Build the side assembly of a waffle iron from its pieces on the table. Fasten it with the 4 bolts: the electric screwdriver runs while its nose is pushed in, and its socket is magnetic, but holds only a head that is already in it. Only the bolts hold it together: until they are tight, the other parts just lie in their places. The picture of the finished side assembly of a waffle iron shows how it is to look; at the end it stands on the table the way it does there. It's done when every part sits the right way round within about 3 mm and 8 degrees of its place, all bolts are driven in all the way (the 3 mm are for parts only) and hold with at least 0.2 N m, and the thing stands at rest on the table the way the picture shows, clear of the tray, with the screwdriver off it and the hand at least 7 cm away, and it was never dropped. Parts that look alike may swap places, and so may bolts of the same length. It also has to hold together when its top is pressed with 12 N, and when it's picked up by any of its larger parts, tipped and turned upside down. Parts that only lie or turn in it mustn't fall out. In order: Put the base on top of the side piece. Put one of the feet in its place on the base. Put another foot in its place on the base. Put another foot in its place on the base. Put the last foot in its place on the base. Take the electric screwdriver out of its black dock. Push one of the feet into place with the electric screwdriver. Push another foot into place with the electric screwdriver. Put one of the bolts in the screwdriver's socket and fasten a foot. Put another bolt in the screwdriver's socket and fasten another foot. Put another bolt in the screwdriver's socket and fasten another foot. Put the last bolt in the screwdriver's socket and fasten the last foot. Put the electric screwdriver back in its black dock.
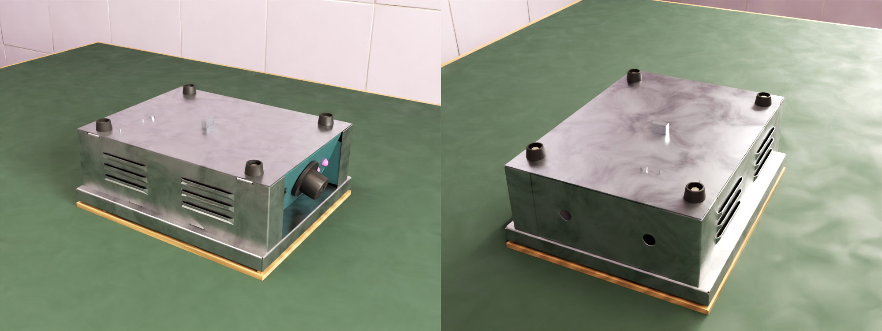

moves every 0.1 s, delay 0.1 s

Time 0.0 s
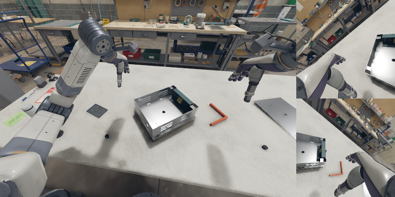C544 R580559329500600500514500599096t515488623i521606624m504606625r487607622l472604602e630562267 L469570361500600500486500401096t515512623i521394624m504394625r487393622l472396602e410579317

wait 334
R500497500 L500497500
R500492500e500492500 L500492500e500492500
R500484500e500484500 L500484500e500484500
R500478500e501477499 L500478500e499477499
R500472499e500472499 L500472499e499472499
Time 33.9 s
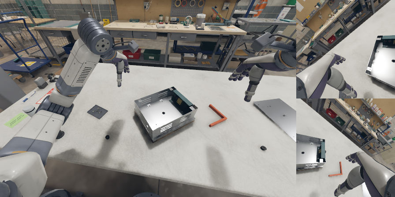C544 R580558329500600500514500599096t515488623i521606624m504606625r487607622l472604602e630562268 L469569361500600500486500401096t515512623i521394624m504394625r487393622l472396602e410579317

R500468500e500467499 L500468500e500467499
R500465500e500464499 L500465500e500464499
R500463500e500462499 L500463500e500462498
R500462500e499462499 L500462500e501462497
R500463500e499463499 L500463500e501463496
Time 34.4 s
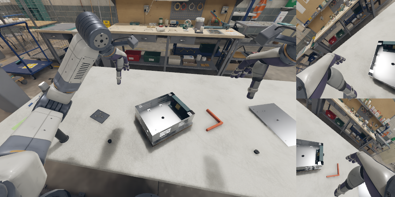C544 R580554328500600500514500599096t515488623i521606624m504606625r487607622l472604602e631557268 L469565361500600500486500401096t515512623i521394624m504394625r487393622l472396602e410575318

R500467500e499467499 L500467500e502466494
R500472500e499472499 L500471500e502471493
R500478500e499478499 L500478500e502477492
R500484500 L500485500e502484492
L500492500e502491493
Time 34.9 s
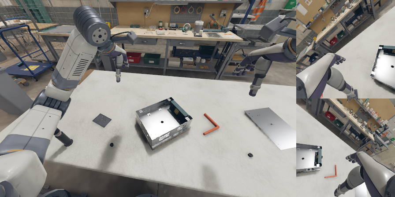C544 R580553329500600500514500599096t515488623i521606624m504606625r487607622l472604602e631556268 L469564361500600500486500401096t515512623i521394624m504394625r487393622l472396602e410574318

R500497500e498499499
Le501499496
hold
hold
hold
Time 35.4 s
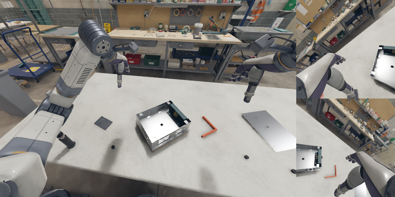C544 R580559328500600500514500599096t515488623i521606624m504606625r487607622l472604602e630562268 L469570361500600500486500401096t515512623i521394624m504394625r487393622l472396602e410579317

hold
hold
hold
hold
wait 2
R500500500
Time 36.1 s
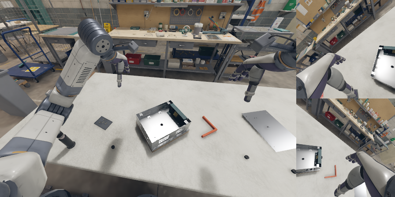C544 R580558329500600500514500599096t515488623i521606624m504606625r487607622l472604602e630562268 L469570361500600500486500401096t515512623i521394624m504394625r487393622l472396602e410579317

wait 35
Ri498500500m500487500r500495501
Ri496500500m500461491r500472499l501485506
Ri495500500m501444468r501440477l505454502
Rm502454454r502442452l507437477
Ri498500500m502478460r505467448l506454454
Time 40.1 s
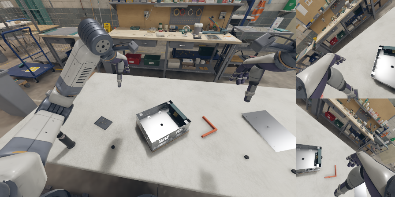C544 R580558329500600500514500599077t515488623i517605624m505556605r485558610l473571608e630562268 L469569361500600500486500401096t515512623i521394624m504394625r487393622l472396602e410579317

Rr502493468l504483460
Rr500500489l500499479
Rr500500497l501500496
Rl501500496
Rl501500498
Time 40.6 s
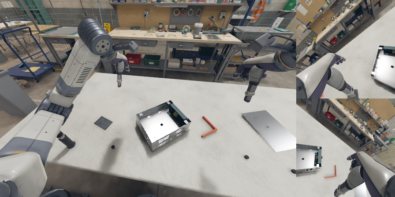C544 R580558329500600500514500599072t515488623i515605624m506544574r490540566l479539561e630562268 L469569361500600500486500401096t515512623i521394624m504394625r487393622l472396602e410579317

hold
Rl500500499
hold
B500499500
B500493500
B500483500
B500472500
B500461500
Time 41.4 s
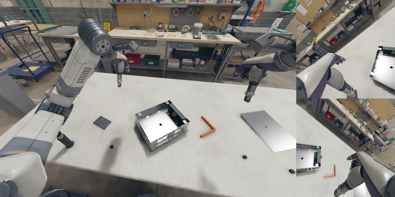C544 R581558328501600500514500599072t515488623i515606624m506544574r490540566l479539559e632562267 L469570361501600500486500401096t515512623i521394624m504394625r487393622l472396602e411579317

B500453500
B500445500
B500440500
B500434500
B500431500
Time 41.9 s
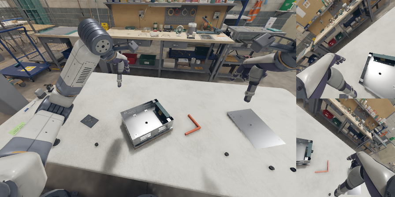C544 R580558329500600500514500599072t515488623i515606624m506544574r490540566l479539559e631562268 L469570361500600500486500401096t515512623i521394624m504394625r487393622l472396602e411579317

B499429500
B499429500
B500430500
B501433500
B500438500
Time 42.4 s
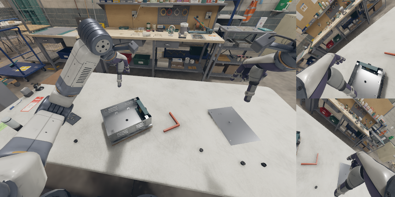C544 R580558329500600500514500599072t515488623i515606624m506544574r490540566l479539559e630562268 L469569361500600500486500401096t515512623i521394624m504394625r487393622l472396602e410579317

B499445500
B500452500
B500459501
B500469501
B500479500
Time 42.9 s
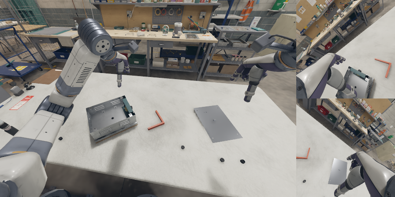C544 R580559329500600500514500599072t515488623i515606624m506544574r490540566l479539559e630562268 L469569361500600500486500401096t515512623i521394624m504394625r487393622l472396602e409579317

B500490499
hold
hold
hold
hold
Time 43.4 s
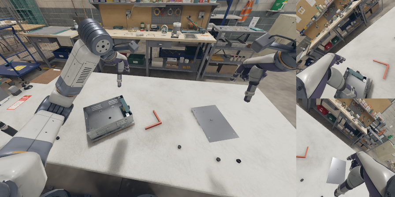C544 R580558329500600500514500599072t515488623i515606624m506544574r490540566l479539559e631562268 L469570361500600500486500401096t515512623i521394624m504394625r487393622l472396602e411579317

hold
hold
hold
hold
hold
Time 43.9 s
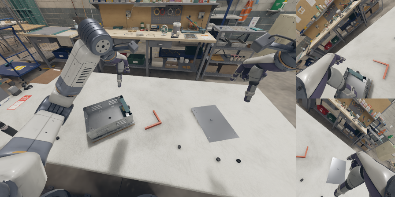C544 R580558329500600500514500599072t515488623i515606624m506544574r490540566l479539559e630562268 L469569361500600500486500401096t515512623i521394624m504394625r487393622l472396602e410579317

hold
hold
hold
hold
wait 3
R502503502t500509502i500491502
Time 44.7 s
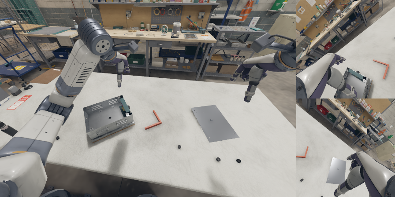C544 R580558329500600500514500599072t515488623i515606624m506544574r490540566l479539559e630562268 L469569361500600500486500401096t515512623i521394624m504394625r487393622l472396602e410579317

R505512506501499500500t500512501i500489501e506500488
R510524511501498500500t500512501i500487501e510502478
R515535516501496500500t500509498i500489493
R519543520502496500500t500510492i500487486
R520546521502496500500t500512484i500488483
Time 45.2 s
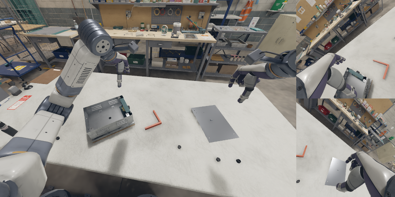C544 R585571335500600502510498599043t515505622i516584619m506544574r490540566l479539559e634566259 L469570361500600500486500401096t515512623i521394624m504394625r487393622l472396602e410580317

R520546520502496500500t501510485i501490489
R519545519502496500500t501511489i501490495
R519546519503495500500t501512495i501490499
R519546519503496500500t501510498i501495500
R519546520503496500500t500503500i500496500
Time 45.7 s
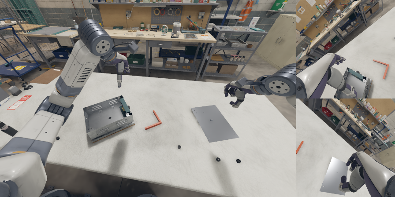C544 R595593344500600505503495600017t517524606i517568608m506544574r490540566l479539559e635572250 L469570361500600500486500401096t515512623i521394624m504394625r487393622l472396602e410580317

R518547520502496500500i500498500
R518548520502496500500
R517547520502496500500t500503500
R517547519503496500500t500501500i500498500
R517548519503496500500t501503499i501496499m500500498r500500498l500501499
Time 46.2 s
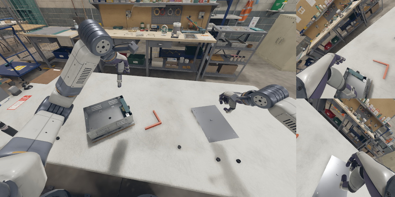C544 R603616354499600508496492600014t517525607i517566608m506544574r490540566l479539559e633580249 L469570361500600500486500401096t515512623i521394624m504394625r487393622l472396602e410580317

R517549519502496500500t501506498i501493498m500500497r500500497l501500497
R517548519502496500500t501502500i500502500m500500501r500500501l500500501
R517549518502496500500t500500501i499504501m500500502r500500502l500500501
R517548518502497500500
R516549517502497500500
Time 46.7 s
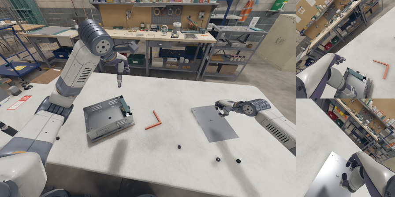C544 R612640363498599510489490599012t517528607i517566608m506544574r490540566l479539559e628589254 L469570361500600500486500401096t515512623i521394624m504394625r487393622l472396602e410580317

R515548517502497500500
R514548515502497500500
R512543513502497499500
R509537510
R506528507
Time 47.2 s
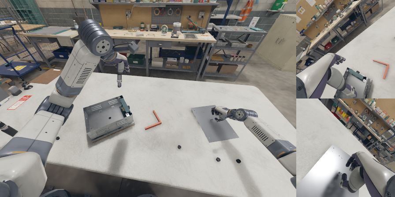C544 R618662370498599513484487598013t517527607i517567608m506544574r490540566l479539559e619597262 L469570361500600500486500401096t515512623i521394624m504394625r487393622l472396602e410579317

R504520504501500500500
R502510502
hold
hold
hold
hold
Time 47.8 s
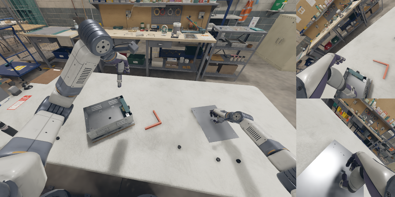C544 R619667371498599513484486598013t517527607i517567608m506544574r490540566l479539559e616600264 L469570361500600500486500401096t515512623i521394624m504394625r487393622l472396602e410580317

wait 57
R500502500
R500504501
R500506502500499500500
R501506502
R501506502
R500506501
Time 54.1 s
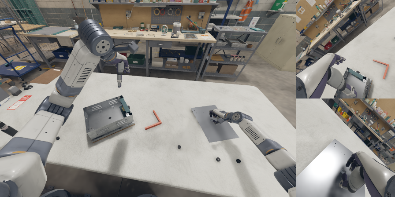C544 R619669372498599513483487598013t517527607i517567608m506544574r490540566l479539559e615601265 L469570361500600500486500401096t515512623i521394624m504394625r487393622l472396602e410580317

R500506501
R500506501
R501506501
R500505501
R501504500
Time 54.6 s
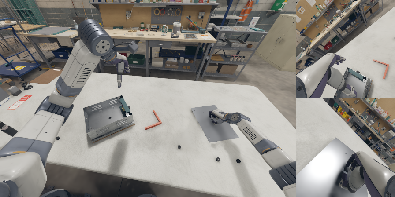C544 R619672372498599513483486598013t517527607i517567608m506544574r490540566l479539559e613602267 L469570361500600500486500401096t515512623i521394624m504394625r487393622l472396602e410580317

R500503500
R500503500
R500503500
R500500500
hold
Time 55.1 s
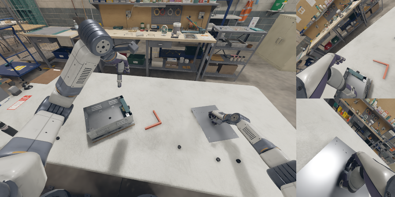C544 R619673373498599514483486598012t517528606i517567608m506544574r490540566l479539559e612602268 L469570361500600500486500401096t515512623i521394624m504394625r487393622l472396602e410580317

hold
hold
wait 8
Rt500505500i500495500
hold
Ri500495500
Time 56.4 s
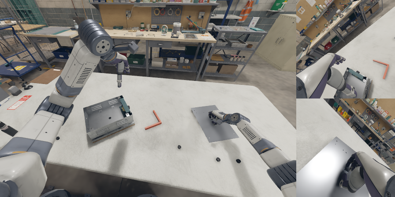C544 R619673372498599513483486598009t517530607i518564608m506544574r490540566l479539559e613602267 L469570361500600500486500401096t515512623i521394624m504394625r487393622l472396602e410580317

Ri500495500
Rt500501500i501495500
Rt500501500i501495500
Rt500503500i501495500
Rt500503500i500495500
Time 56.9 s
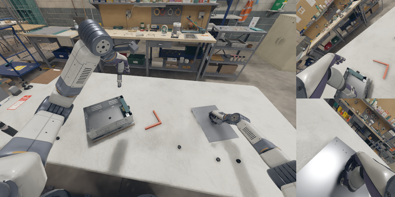C544 R619673372498599513483486598002t517533607i519557608m506544574r490540566l479539559e612602267 L469570361500600500486500401096t515512623i521394624m504394625r487393622l472396602e410580317

Rt500504500i500500499
Rt500501499i500501499
Rt501503497i501494497m500500499r500500499
R500501500t502510494i503487493m500500497r500500497l500500498
Rt502516490i504482488l501500497
R500502500m500500497r500500497
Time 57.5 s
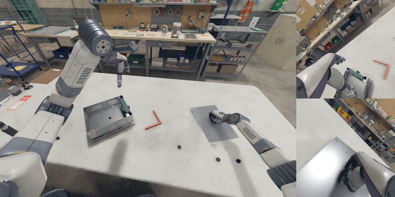C544 R619673372498599513483486598000t518536606i519555608m507544572r490540565l478539558e612602267 L469570361500600500486500401096t515512623i521394624m504394625r487393622l472396602e410580317

Rt502517490i504482488m500500497r500500497l501501497
Rm500500497r500500497
Rm500500497r500500497l500500498
R500502499499499501500m500500497r500500497l500500498
Rm500500497l500500498
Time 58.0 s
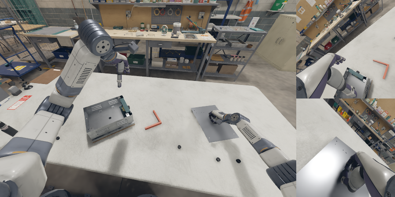C544 R619673373498599514483486598000t518536606i519555608m507544568r490540560l479540554e612602268 L469570361500600500486500401096t515512623i521394624m504394625r487393622l472396602e410580317

Rm500500497r500501498l500501498
Rm500500497r500501498l500501498
hold
Rm500501498r499501499l500501499
hold
Rr499501499
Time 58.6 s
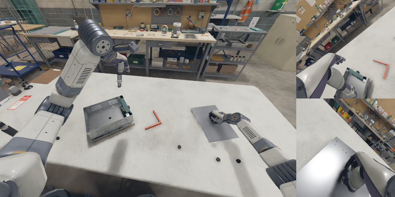C544 R619673373497599513483487598000t518536606i519555608m507545563r490542556l478542551e612602268 L469570361500600500486500401096t515512623i521394624m504394625r487393622l472396602e410580317

Rr500502499
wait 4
Ri504482487
Re479524498
hold
R500503499500501500500
hold
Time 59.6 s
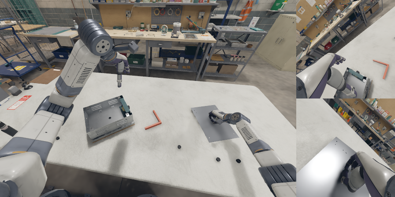C544 R619673373496599513483487598000t518536606i519554608m507545563r490543556l478542551e607608267 L469570361500600500486500401096t515512623i521394624m504394625r487393622l472396602e410579317

hold
hold
R500497499
R500487499
R500473500
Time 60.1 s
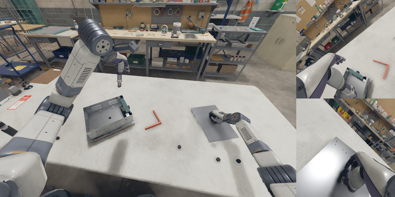C544 R619672372497599512483488598000t518536607i519554609m507545563r490543556l478542551e607608266 L469570361500600500486500401096t515512623i521394624m504394625r487393622l472396602e410579317

R500457501
R500449500
R500448500
R500450500
R500452500
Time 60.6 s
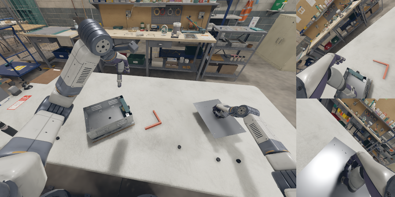C544 R619651372497599513483487598000t518536607i519554609m507545563r490543556l478542551e615603262 L469570361500600500486500401096t515512623i521394624m504394625r487393622l472396602e410579317

R500455499
R499459500
R500466499
R499473500
R500482500
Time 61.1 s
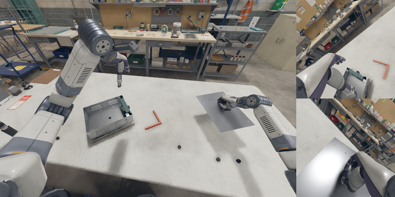C544 R619634372497599513483487598000t518536607i519554609m507545563r490543556l478542551e619598262 L469570361500600500486500401096t515512623i521394624m504394625r487393622l472396602e410579317

hold
hold
hold
hold
hold
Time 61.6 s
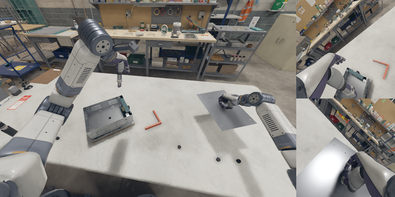C544 R619632372497599513483487598000t518536607i519554609m507545563r490543556l478542551e619597262 L469570361500600500486500401096t515512623i521394624m504394625r487393622l472396602e410579317

hold
hold
hold
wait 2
B500505500
B500514500
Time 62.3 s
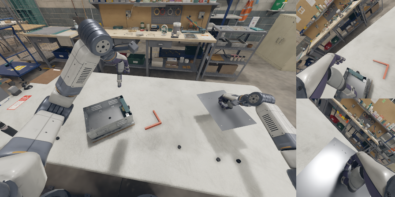C544 R619632372497599513483487598000t518536607i519554609m507545563r490543556l478542551e619597262 L469570361500600500486500401096t515512623i521394624m504394625r487393622l472396602e409579317

B500524500
R496495500t502517489 B500534500
B500543500
B500551500
B500558500
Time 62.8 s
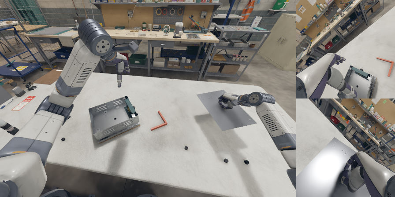C544 R619632372497599513483487598000t518536607i519554609m507545563r490543556l478542551e616597263 L469570361500600500486500401096t515512623i521394624m504394625r487393622l472396602e407579317

B500563500
B500568500
B500570500
B501572500
B501572500
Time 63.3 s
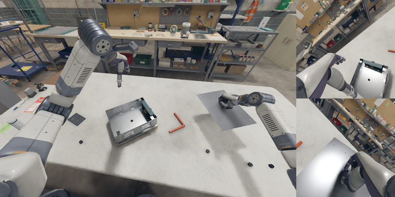C544 R619632372497599513483487598000t518536607i519554609m507545563r490543556l478542551e616597263 L469570361500600500486500401096t515512623i521394624m504394625r487393622l472396602e406579317

B500570500
B500567500
B500562500
B500557500
B500550500
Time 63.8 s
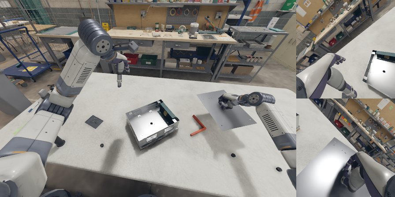C544 R619632372497599513483487598000t518536607i519554609m507545563r490543556l478542551e617597263 L469570361500600500486500401096t515512623i521394624m504394625r487393622l472396602e407579317

Ri504482486 B500542500
B500533500
B500523500
B500513500
hold
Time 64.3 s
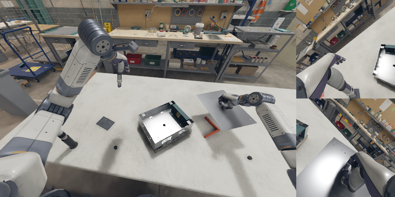C544 R620632372497599513483487598000t518536607i519554609m507545563r490543556l478542551e620597262 L469570361500600500486500401096t515512623i521394624m504394625r487393622l472396602e410579317

hold
hold
hold
hold
hold
